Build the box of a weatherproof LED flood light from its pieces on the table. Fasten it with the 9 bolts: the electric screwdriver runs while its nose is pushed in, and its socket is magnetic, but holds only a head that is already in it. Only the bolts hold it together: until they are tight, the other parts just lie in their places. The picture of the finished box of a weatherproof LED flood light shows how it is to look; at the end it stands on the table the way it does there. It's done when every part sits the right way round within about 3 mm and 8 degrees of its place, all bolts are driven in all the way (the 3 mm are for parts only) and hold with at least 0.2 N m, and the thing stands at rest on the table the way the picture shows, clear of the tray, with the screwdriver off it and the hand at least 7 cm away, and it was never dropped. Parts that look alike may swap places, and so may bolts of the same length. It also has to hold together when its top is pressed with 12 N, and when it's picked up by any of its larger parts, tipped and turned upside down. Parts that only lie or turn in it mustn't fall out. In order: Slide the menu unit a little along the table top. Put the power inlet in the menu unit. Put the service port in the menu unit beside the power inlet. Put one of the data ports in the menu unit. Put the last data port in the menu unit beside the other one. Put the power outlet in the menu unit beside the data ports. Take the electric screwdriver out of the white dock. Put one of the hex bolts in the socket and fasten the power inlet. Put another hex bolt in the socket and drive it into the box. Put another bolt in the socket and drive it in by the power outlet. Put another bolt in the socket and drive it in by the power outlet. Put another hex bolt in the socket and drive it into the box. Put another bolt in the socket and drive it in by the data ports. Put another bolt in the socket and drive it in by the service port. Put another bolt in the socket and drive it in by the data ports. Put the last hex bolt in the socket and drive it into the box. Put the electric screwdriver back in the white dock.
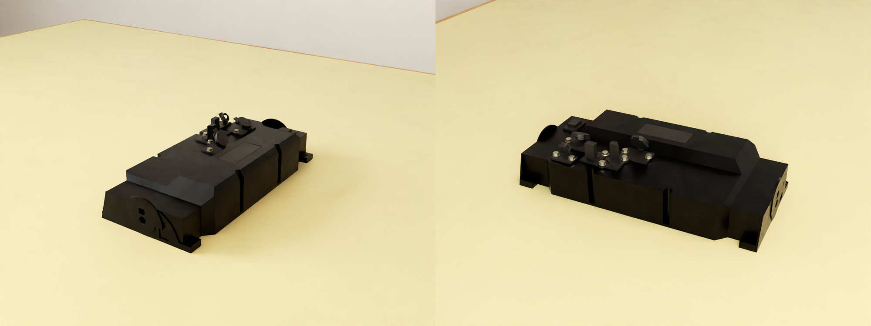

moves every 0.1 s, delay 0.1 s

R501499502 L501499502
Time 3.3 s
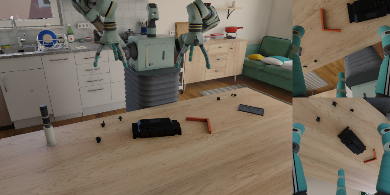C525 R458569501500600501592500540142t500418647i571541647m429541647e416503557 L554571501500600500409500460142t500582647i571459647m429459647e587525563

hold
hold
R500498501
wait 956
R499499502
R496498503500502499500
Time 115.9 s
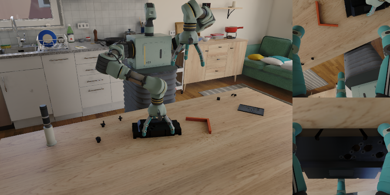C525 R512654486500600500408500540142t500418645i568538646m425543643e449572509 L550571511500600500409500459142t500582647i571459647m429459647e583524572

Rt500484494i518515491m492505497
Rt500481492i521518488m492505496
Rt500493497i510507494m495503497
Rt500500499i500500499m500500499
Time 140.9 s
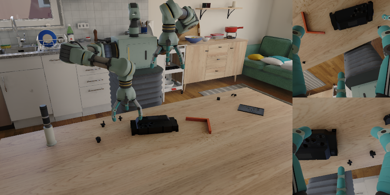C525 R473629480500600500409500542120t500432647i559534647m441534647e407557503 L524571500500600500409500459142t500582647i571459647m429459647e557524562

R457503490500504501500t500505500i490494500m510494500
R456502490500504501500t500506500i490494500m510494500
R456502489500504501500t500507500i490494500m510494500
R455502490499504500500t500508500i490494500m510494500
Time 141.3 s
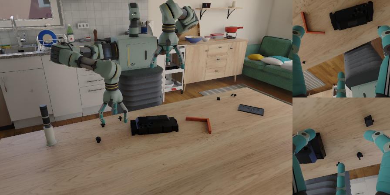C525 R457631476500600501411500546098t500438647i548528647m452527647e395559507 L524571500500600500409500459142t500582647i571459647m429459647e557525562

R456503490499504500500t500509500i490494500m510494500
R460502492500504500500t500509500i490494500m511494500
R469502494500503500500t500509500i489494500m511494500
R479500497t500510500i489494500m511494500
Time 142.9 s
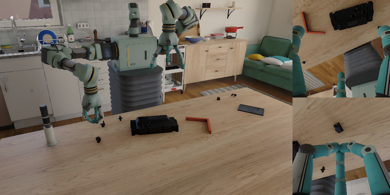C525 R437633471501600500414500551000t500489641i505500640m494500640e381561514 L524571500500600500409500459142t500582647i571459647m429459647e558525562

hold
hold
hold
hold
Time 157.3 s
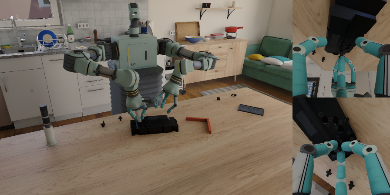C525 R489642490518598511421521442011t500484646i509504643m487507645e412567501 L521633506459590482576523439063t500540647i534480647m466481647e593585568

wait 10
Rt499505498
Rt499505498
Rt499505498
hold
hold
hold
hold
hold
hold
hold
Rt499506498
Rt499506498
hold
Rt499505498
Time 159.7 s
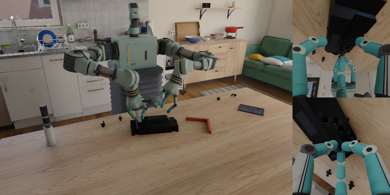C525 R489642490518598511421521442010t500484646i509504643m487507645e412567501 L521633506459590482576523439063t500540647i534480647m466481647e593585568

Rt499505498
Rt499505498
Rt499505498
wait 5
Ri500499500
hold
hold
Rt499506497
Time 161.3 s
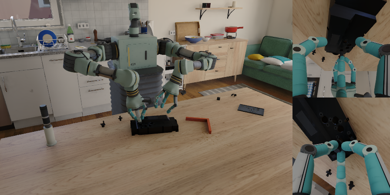C525 R489642490518598511421521442011t500484646i509504644m487507645e412567501 L521633506459590482576523439063t500540647i534480647m466481647e593585568

hold
Rt499505498
Rt499505498i499500500
hold
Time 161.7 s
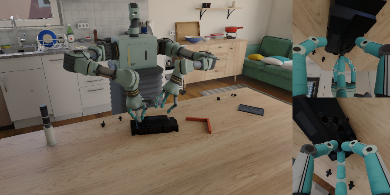C525 R489642490518598511421521442011t500484646i509504643m487507645e412567501 L521633506459590482576523439063t500540647i534480647m466481647e593585568

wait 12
Ri498499499
hold
hold
hold
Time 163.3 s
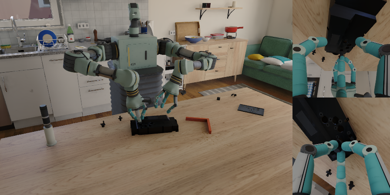C525 R489642490518598511421521442011t500484646i509504644m487507645e412567501 L521633506459590482576523439063t500540647i534480647m466481647e593585568

R501499501
R501500502501499499500
R501502502i499500499
R501504501502498499500
R501504500
R501503501
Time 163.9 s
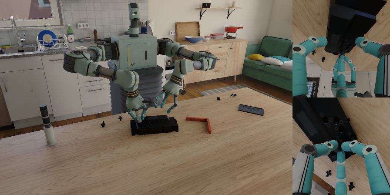C525 R489643491519597513422523442011t500484646i509504643m487507645e412568500 L521633506459590482576523439063t500540647i534480647m466481647e593585568

R501501502501499499500
hold
hold
hold
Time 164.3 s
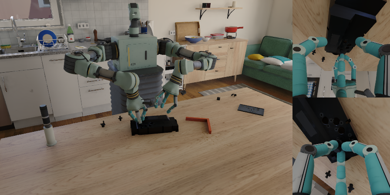C525 R490644491519597515423524441011t500484646i509505643m487507645e412569500 L521633506459590482576523439063t500540647i534480647m466481647e593585568

Rt499506497
Rt499506497
hold
Rt499505498m504495497
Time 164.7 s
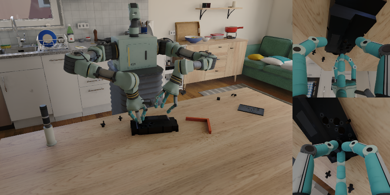C525 R490644491519597515423524441010t500485646i509505643m487507646e412569500 L521633506459590482576523439063t500540647i534480647m466481647e593585568

Rt499504498
Rt499505498
Rt499505498m505494497
Rt499505498
Rt499505498
Rt499505498
Rt499505498
Rt499505498
Rt499505498
Rt499505498
Rt499505498
Rt499505498
Rt499505498
hold
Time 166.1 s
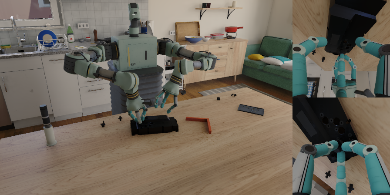C525 R490644491519597515423524441011t500484646i509505643m487507645e412569500 L521633506459590482576523439063t500540647i534480647m466481647e593585568

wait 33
Rt499506497
Rt499506497
hold
Rt499505498m504494497
Rt499505498
Rt499505498
Rt499505498m505494497
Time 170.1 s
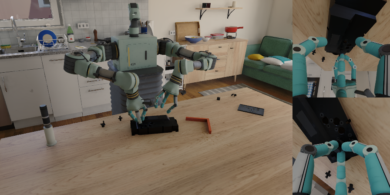C525 R490644491519597515423524441011t500485646i509505643m487507646e412569500 L521633506459590482576523439063t500540647i534480647m466481647e593585568

Rt499505498
Rt499505498
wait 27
R500499501
R499500501
R499501501
hold
R500501502
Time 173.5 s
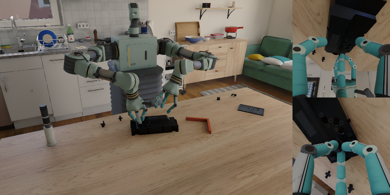C525 R490644491519597515423524441011t500485646i509505643m487507646e412569500 L521633506459590482576523439063t500540647i534480647m466481647e593585568

R499500502
R499500502
R498500501
R498500501
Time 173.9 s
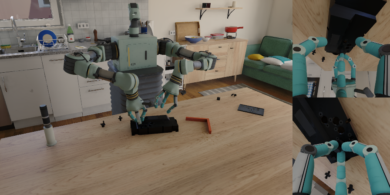C525 R489645491519597515423524441011t500485646i509505643m487507646e412569500 L521633506459590482576523439063t500540647i534480647m466481647e593585568

hold
R498499501
R498499501
hold
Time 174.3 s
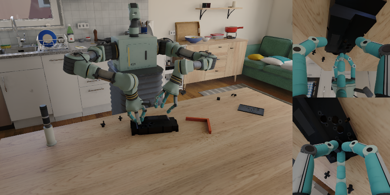C525 R489645491519597515423524441011t500485646i509505643m487507646e412570500 L521633506459590482576523439063t500540647i534480647m466481647e593585568

hold
R500500501500500502500t499505498
R502500501500499506500t499505498
R504500501500499510500t499505498
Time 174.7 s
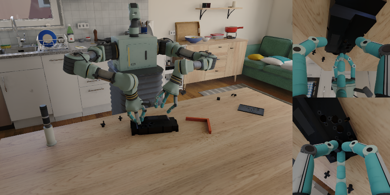C525 R489645491519597515423524441011t500484646i509505643m487507646e411570500 L521633506459589482576523439063t500540647i534480647m466481647e593585568

R505500502499499512500t499505498
R505499502498499512500t499505498
R505499502498500511500
R504500501498500509500t499506497
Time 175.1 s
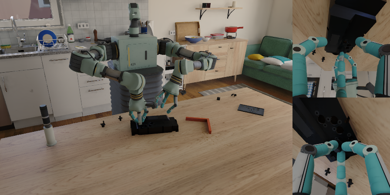C525 R490646491505599514421513440011t500484646i509505643m487507646e420567499 L521633506459590483576523439063t500540647i534480647m466481647e593585568

R502501501499500505500t499506497
R501502501t499506497
R500502501t499505498m504494497
R500502501t499505498
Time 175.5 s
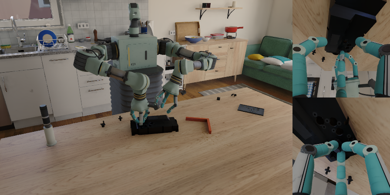C525 R490646491499599513421507440010t500485646i509505643m487507646e425565499 L521633506459589482576523439063t500540647i534480647m466481647e593585568

R500502501t499505498
R500502502
R500502502t499505497
R500502501t499505497
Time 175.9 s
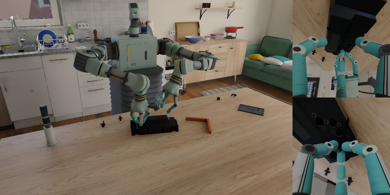C525 R490648491499599513421508440010t500485646i509505643m487507646e426566499 L521633506459589482576523439063t500540647i534480647m466481647e593585568

R500502501
Rt499505498
Rt499505498
Rt499505498
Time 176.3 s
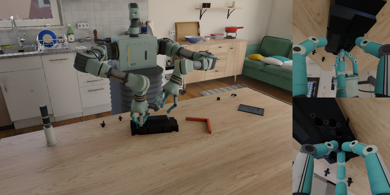C525 R490648491499599513421508440010t500485645i509505643m487507645e426567499 L521633506459589482576523439063t500540647i534480647m466481647e593585568

Rt499505498
Rt499505498
Rt499505498
Rt499505498
Rt499505498
Rt499505498
Rt499505498
Rt499505498
Rt499505498
Rt499505498
Rt499505498
Rt499505498
Rt499505498
Rt499505498
Rt499505498
Rt499505498
Rt499505498
Rt499505498
Rt499505498
Rt499505498
Rt499505498
Rt500502499i500499500m502497499
Rt500499500i501500500m499500500
R500499501t500498500i502501500m499501500
R500498502t500497500i503502500m497502500
R500497502t500496500i503502500m496502500
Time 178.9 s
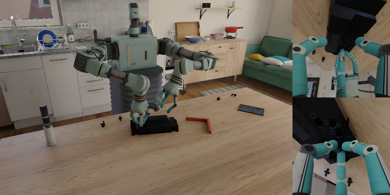C525 R490648491499599513421508440013t500483646i510505643m486508645e426567499 L521633506459589482576523439063t500540647i534480647m466481647e593585568

R500497501
R500495500
R500494500i504502502m498501501
R500490500t500499500i505503502
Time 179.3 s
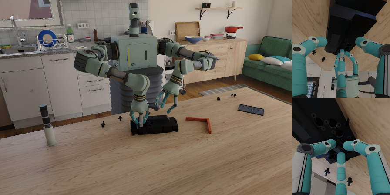C525 R491648491499599513421508440020t500480646i512507643m483510645e426566499 L521633506459589482576523439063t500540647i534480647m466481647e593585568

R500485500t500498501i506504503m498501501
R500479500t500492501i510506502m493504501
R499473501t500495501i506504502m496503501
R500473501t500491500i509505500m492505500
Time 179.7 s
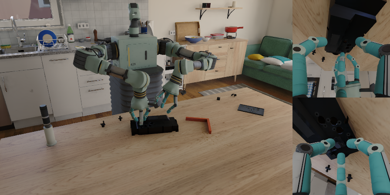C525 R491643490500599513421508440032t500475647i520511646m479512647e425564499 L521633506459589482576523439063t500540647i534480647m466481647e593585568

R500476501i506504500
R500484501i505503500m495503500
hold
hold
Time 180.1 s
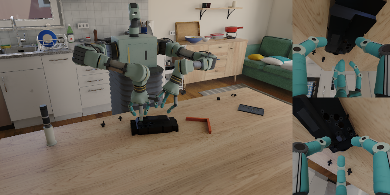C525 R491635490500599513421508440046t500469647i527516647m473516647e425559500 L521633506459589482576523439063t500540647i534480647m466481647e593585568

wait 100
R500498501
R500494501
R500487501
R500476501
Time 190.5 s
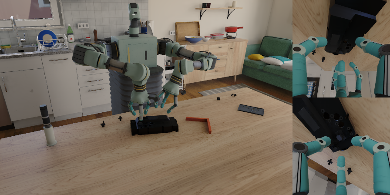C525 R491635490499599513421508440047t500468647i527516647m473516647e425559500 L521633506459589482576523439063t500540647i534480647m466481647e593585568

R500465501498500500500
R500455502497500500500
R500449502495500500500
R500445502494500500500
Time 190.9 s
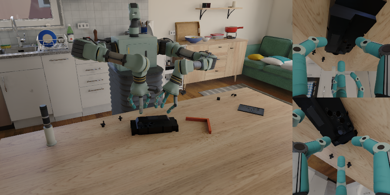C525 R491623490500599511421506440047t500468647i527516647m473516647e424552501 L521633506459589483576523439063t500540647i534480647m466481647e593585568

R500444502494500500500
R500447502494500500500
R499452502495500500500
R499462501496500500500
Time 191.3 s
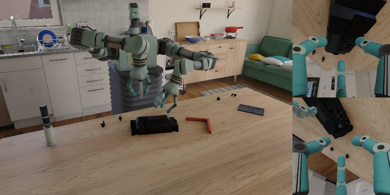C525 R491605490500600504421502439047t500468647i527516647m473516647e422541505 L521633506459589482576523439063t500540647i534480647m466481647e593585568

R499473501497500500500
R500485501
hold
hold
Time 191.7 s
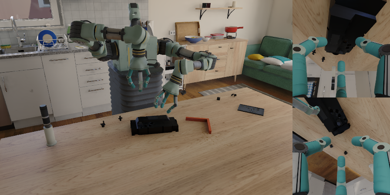C525 R490596490500600500421500439047t500468647i527516647m473516647e422535508 L521633506459589482576523439063t500540647i534480647m466481647e593585568

hold
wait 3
B500498500
B500488500
B500473500
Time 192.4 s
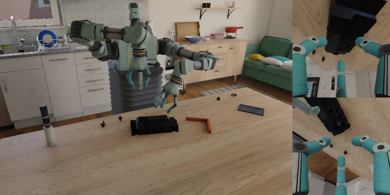C525 R490596490500600500421500439047t500468647i527516647m473516647e422534508 L520633506459589482576523439063t500540647i534480647m466481647e593585568

R495499500 B500458501
B500448500
B500443500
B500444500
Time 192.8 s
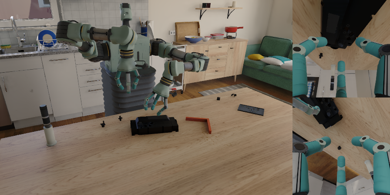C525 R473596483500600500421500439047t500468647i527516647m473516647e408534502 L504633499459589482576523439063t500540647i534480647m466481647e579585561

B500451501
B500464500
B500479500
hold
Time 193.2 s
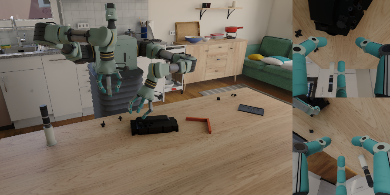C525 R456596475501600501421501439047t500468647i527516647m473516647e390534494 L486633491459590483576523439063t500540647i534480647m466481647e561585554

hold
hold
hold
hold
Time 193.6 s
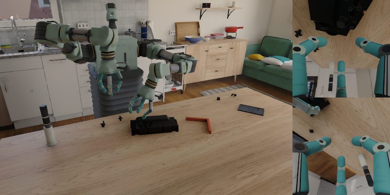C525 R458596475500600500421500439047t500468647i527516647m473516647e389534493 L488633492459589482576523439063t500540647i534480647m466481647e559585553

hold
hold
hold
hold
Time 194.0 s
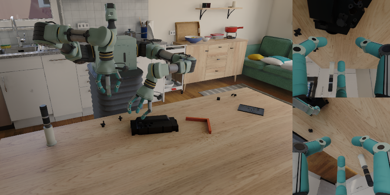C525 R456596475500600500421500439047t500468647i527516647m473516647e388534493 L486633491459590482576523439063t500540647i534480647m466481647e559585553

hold
hold
hold
hold
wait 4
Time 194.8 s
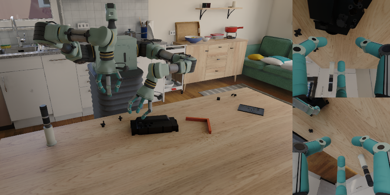C525 R457596475500600500421500439047t500468647i527516647m473516647e388534493 L487633491459589482576523439063t500540647i534480647m466481647e559585553

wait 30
L499496502
L498492504500501499500
L492488508500502496500t500497499i497502499m503502499
L483486515501505492500t500488497i485508496m515508496
L472489524501508488500t500481494i476514491m524513491
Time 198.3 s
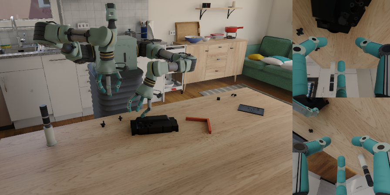C525 R457596475500600500421500439047t500468647i527516647m473516647e388534493 L486631493461590483576521438060t500539646i533481646m467481646e559584553

L463495533502511484500t500473490i468518484m532518484
L458500538503514482500t500481494i479512490m521512490
L456504540505515481500t500483494i483510491m517510491
L456505539505515481500t500494500i494503500m507503500
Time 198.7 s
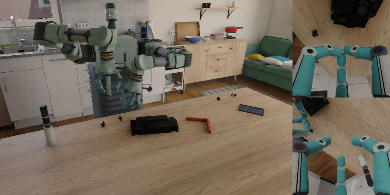C525 R457596475500600500421500439047t500468647i527516647m473516647e388534493 L474630503476597490569509429001t500512638i506498635m494497635e551575545

L458506537505514482500t500491498i488505495m513506495
L464505532505512485500t500489496i485507492m515507492
L473503525504509489500t500484493i480509489m519509488
L483501517503506493500t500485494i481508491m518509490
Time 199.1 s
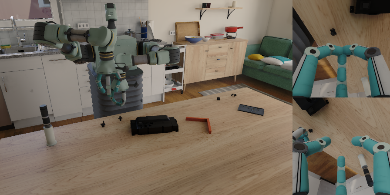C525 R456596475500600500421500439047t500468647i527516647m473516647e388534493 L460632515496600498558501419000t500509641i506499638m495499638e532567535

L492500509t500506505i508493508m492493508
Lt500506504
hold
hold
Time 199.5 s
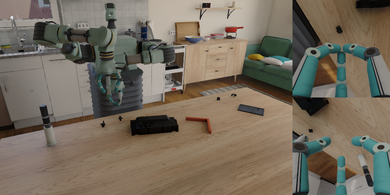C525 R456596475500600500421500439047t500468647i527516647m473516647e388534493 L457632518500600500555500416009t500513646i511494645m490494645e525566532

Lt500502501m498499501
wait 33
Lt500502500i502499501m498499500
L502502501
L503506502i502499500
L505514502
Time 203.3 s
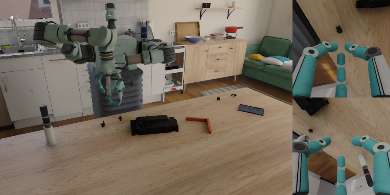C525 R456596475500600500421500439047t500468647i527516647m473516647e388534493 L457633518500600500555500416017t500517647i514492647m486492647e525566532

L507522502
L509529502
L509532502500500501500
L507531501
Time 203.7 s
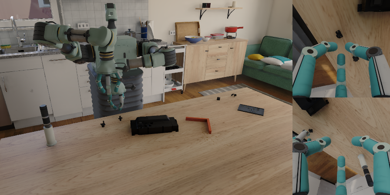C525 R456596475500600500421500439047t500468647i527516647m473516647e388534493 L459639518500600500555500417019t500517647i515491646m485491647e527570533

L505527501
L503520501
L501512502
L500506502
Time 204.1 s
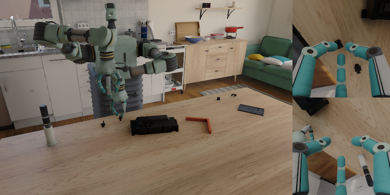C525 R456596475500600500421500439047t500468647i527516647m473516647e388534493 L461650518499600500555501417019t500517647i515491646m485491647e529578533

hold
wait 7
L500499501
L500501501
L500504501
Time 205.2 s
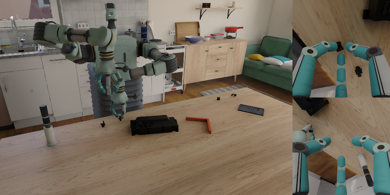C525 R456596475500600500421500439047t500468647i527516647m473516647e388534493 L461651519499600500555500417019t500517647i515491646m485491647e529579533

L500507501
L500507501
L499506501
hold
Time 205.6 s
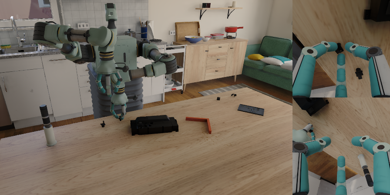C525 R456596475500600500421500439047t500468647i527516647m473516647e388534493 L461654519499600500555501417019t500517647i515491646m485491647e528580533

L500502501
hold
Lt500499500i499499501m501501500
Lt500497500i496502500m503502500
